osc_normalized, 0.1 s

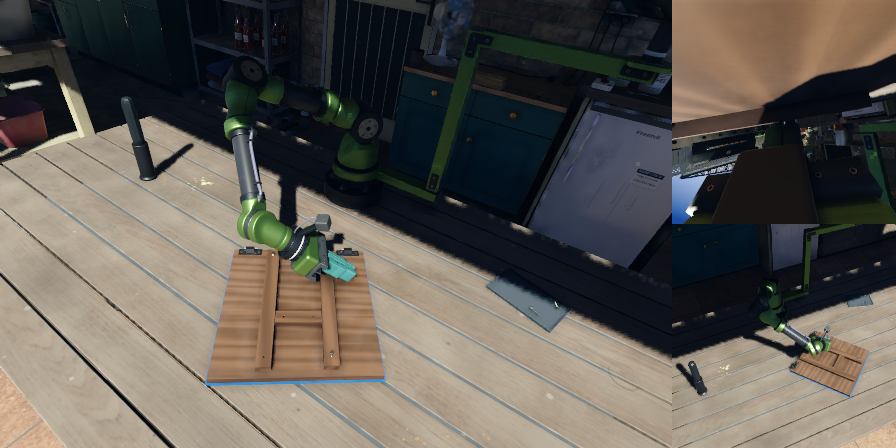R 304 176 31, -52 64 -57, -77 -63 0, 6. Camera 792 431 593, -67 -40 -62, -57 82 8

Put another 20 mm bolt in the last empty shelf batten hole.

[0.000, 0.000, 0.013, 0.000, 0.000, 0.000, 1.00]
